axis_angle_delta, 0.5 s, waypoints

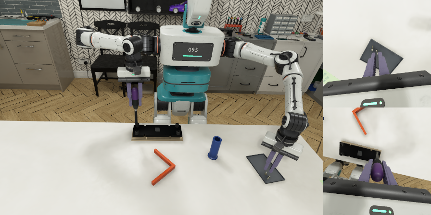R 380 -279 228, 0 0 -100, 9 -100 0, 31. L 593 305 40, 0 1 -100, -64 -76 -1, 10. Base. Camera 1098 -203 718, -81 5 -58, 3 100 4

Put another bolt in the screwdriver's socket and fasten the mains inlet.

right position: 0.0 0.0 0.1; gripper: 2.1
left position: -0.4 0.2 -2.6
base: 0.0 0.0 0.0
